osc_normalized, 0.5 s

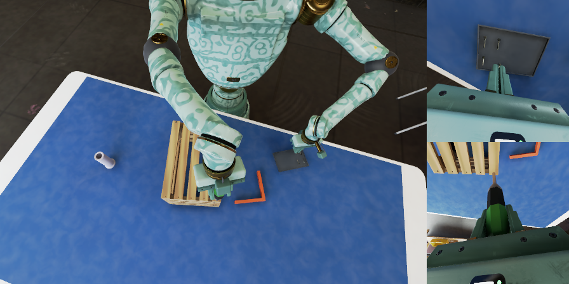R 674 -54 361, 29 7 -95, -25 97 0, 34. L 416 309 50, 5 1 -100, 17 -99 0, 2. Base. Camera 766 -79 910, -40 0 -92, -4 100 2

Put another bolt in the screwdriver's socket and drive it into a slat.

[0.002, 0.003, -0.002, 0.000, 0.000, 0.000, 0.56, 0.064, -0.082, 0.171, -0.005, -0.234, -0.505, 1.00, 0.000, 0.000, 0.000]
